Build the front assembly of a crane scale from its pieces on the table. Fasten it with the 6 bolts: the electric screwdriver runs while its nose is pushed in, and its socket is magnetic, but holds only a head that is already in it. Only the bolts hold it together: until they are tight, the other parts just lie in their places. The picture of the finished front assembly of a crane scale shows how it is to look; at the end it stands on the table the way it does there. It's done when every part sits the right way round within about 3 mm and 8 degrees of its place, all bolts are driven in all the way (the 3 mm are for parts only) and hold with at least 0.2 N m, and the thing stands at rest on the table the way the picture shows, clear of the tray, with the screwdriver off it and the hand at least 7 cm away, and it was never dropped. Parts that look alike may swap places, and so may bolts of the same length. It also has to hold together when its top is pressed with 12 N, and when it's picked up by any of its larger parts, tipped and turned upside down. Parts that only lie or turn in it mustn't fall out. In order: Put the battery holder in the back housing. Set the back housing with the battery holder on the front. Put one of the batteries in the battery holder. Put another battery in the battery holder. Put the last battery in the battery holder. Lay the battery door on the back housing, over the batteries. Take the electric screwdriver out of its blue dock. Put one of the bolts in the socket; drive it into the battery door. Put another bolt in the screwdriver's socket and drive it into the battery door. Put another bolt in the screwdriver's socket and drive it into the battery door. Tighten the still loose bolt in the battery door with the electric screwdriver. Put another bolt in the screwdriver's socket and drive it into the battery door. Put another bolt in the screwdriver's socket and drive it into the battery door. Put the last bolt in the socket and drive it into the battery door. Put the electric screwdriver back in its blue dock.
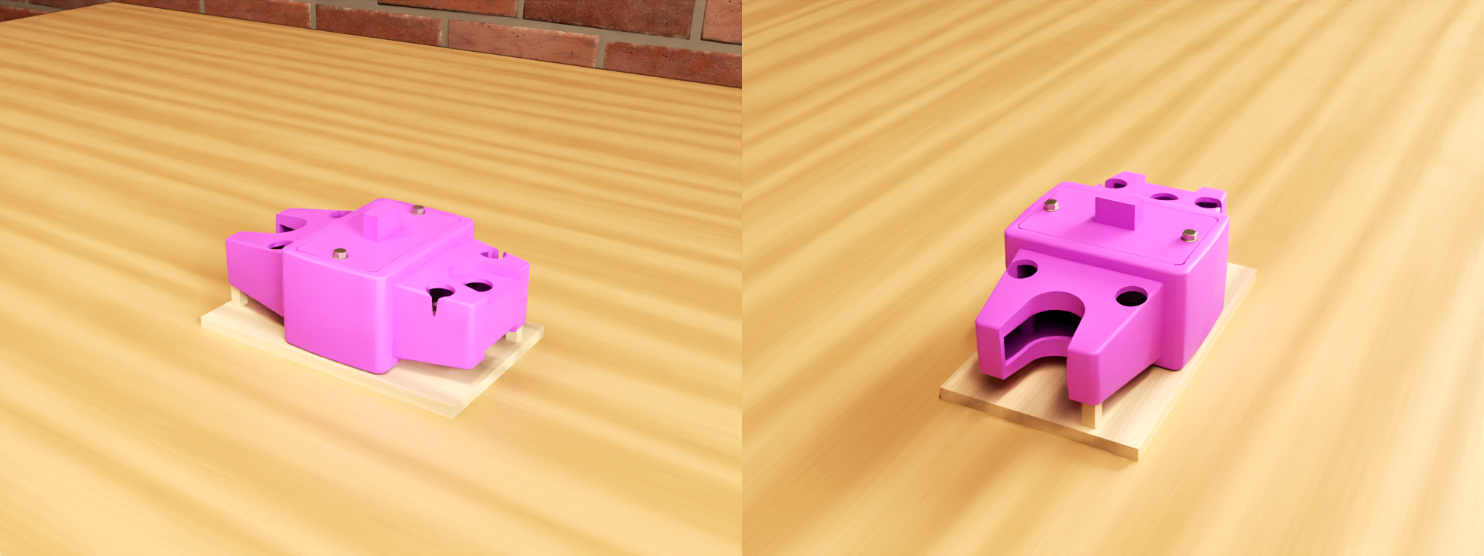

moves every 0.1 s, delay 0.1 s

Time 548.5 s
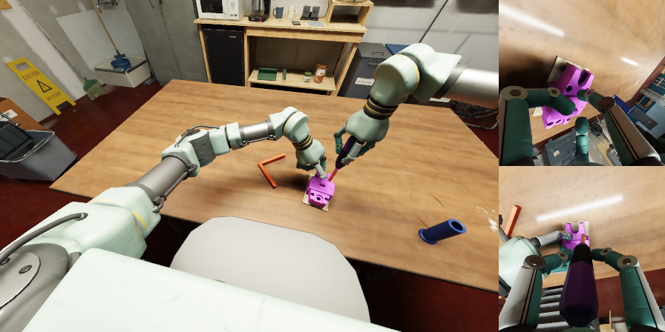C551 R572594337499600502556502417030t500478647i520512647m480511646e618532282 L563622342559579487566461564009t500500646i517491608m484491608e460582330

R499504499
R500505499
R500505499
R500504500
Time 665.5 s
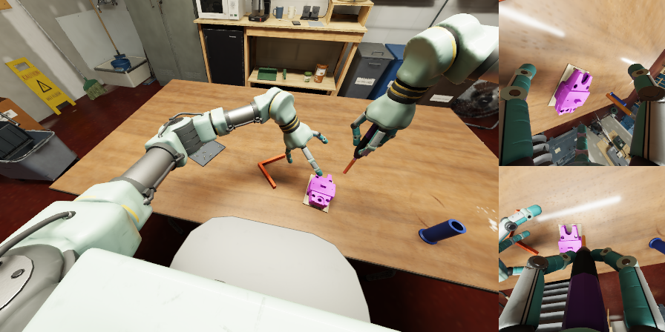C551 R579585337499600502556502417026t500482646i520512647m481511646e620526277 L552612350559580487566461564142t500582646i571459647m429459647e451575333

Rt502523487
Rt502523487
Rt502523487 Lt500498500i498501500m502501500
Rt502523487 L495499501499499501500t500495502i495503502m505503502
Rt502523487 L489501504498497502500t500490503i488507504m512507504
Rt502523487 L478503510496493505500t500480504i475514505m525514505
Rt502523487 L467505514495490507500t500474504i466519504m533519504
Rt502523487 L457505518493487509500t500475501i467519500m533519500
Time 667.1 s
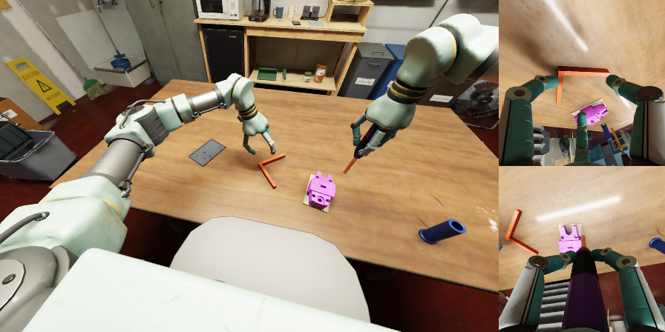C551 R579584337499600502556502417026t500482646i520512647m481511646e620526277 L510617368538592492534494594078t500548647i540477647m459477647e430567334

Rt502523487 L447502523496482511500t500492495i494504494m506504494
Rt502523487 L448502523497482510500t500488494i489506487m511507487
Rt502523487 L449503522497481510500t500489491i490506488m511506488
Rt502523487 L451507520497481510500t500488490i490506492m510505492
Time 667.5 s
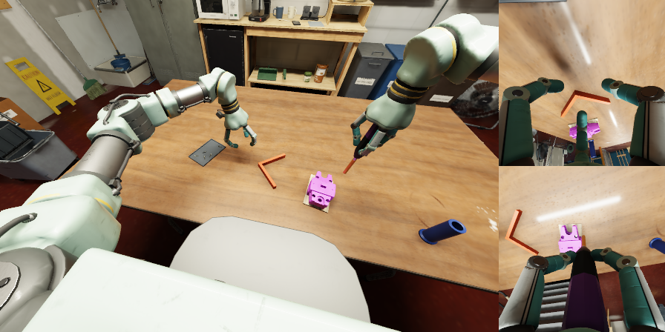C551 R583583337499600502555502417026t500482646i520512647m481511646e624525277 L494617378527596494512503599058t500540642i531482638m469483638e427561334

Rt502523487 L451511520498481510500t500489492i491506497m509505497
Rt502523487 L454515520498482510500i491505499m509505499
Rt502523487 L458518519499483509500t500496498m510506499
Rt502523487i461482471 L468521515500487507500t500497499i495503500m504503500
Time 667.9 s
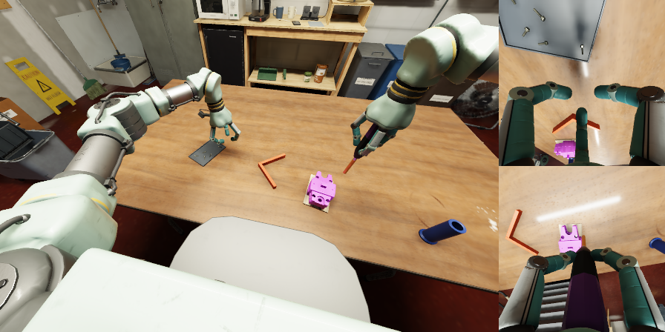C551 R583583337499600502555502417026t500482646i520512647m481511646e624525277 L476622386516599496487506599034t500528633i520488633m480488633e423560333

Rt502523487 L477523509500491505500t500495500i495503500m504503500
Rt502522487 L488520504500495503500t500493500m503502500
Rt502522487 L496515500t500495500i497502500
Rt502522488 L500508498t500495500
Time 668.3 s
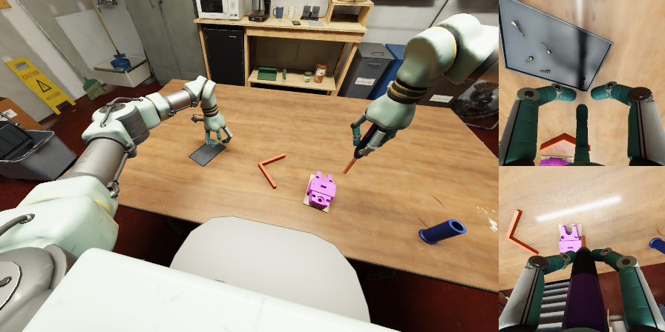C551 R584583337499600502555502417026t500482646i519512647m481511646e624525277 L469630390510599497476506597022t500522633i515491633m485492633e423563332

Rt502522488 L500502498t500496500
Rt502522488 Lt500498500
Rt502522487 Lt500498498i496502497m503502498
Rt502522487 Lt500496497i493504495m507504496
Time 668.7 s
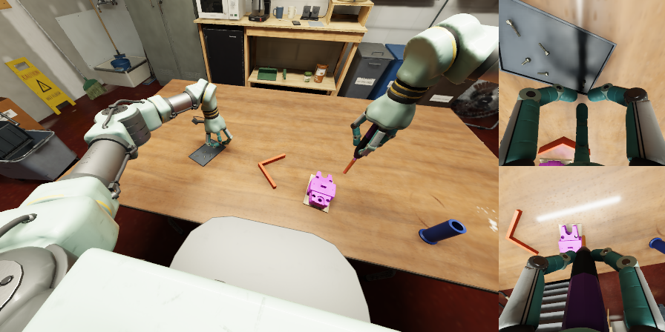C551 R583583337499600502555502417026t500482646i519512647m481511646e624525277 L469632390510599497475505597017t500518633i514492633m486492632e423564332

Rt502522488 Lt500495496i491505494m508505494
Rt502522488 Lt500499502i503498502m498498502
Rt502522488 Lt500501503i505497504
Rt502522488 Lt500502503m494496504
